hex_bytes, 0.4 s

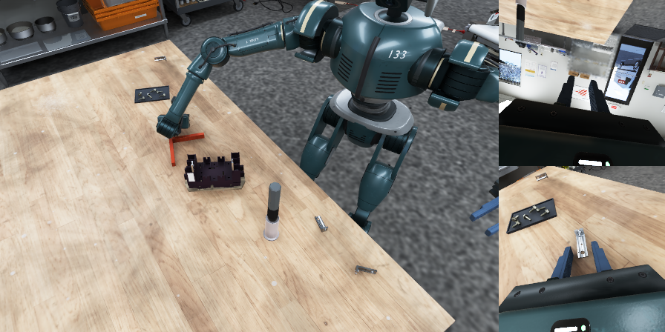R -287 879 1053, -1 49 87, 100 0 2, 36. L 478 594 374, -89 25 -39, 40 0 -92, 28. Base. Camera 1654, 0 75 67, 100 0 0

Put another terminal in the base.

800800800800800800FFF800800800800800800BED800800800
